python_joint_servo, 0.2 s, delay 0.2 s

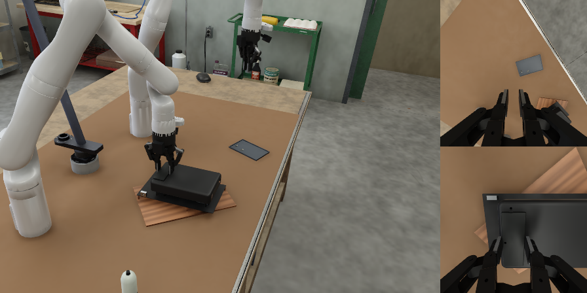R joints 37 31 -15 108 11 42 35, 342 -16 108, 0 1 -100, 100 5 0, 37. L joints -30 19 -19 78 6 84 -38, 481 460 346, 0 0 -100, 77 -64 0, 18. Camera 830 -972 829, -25 82 -51, 94 33 6
right.servo_j([0.645, 0.544, -0.263, 1.879, 0.189, 0.739, 0.605])
right.gripper.move(0.037)
left.servo_j([-0.528, 0.329, -0.330, 1.357, 0.105, 1.473, -0.668])
left.gripper.move(0.018)

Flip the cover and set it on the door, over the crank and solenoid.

right.servo_j([0.655, 0.557, -0.253, 1.894, 0.202, 0.703, 0.592])
right.gripper.move(0.000)
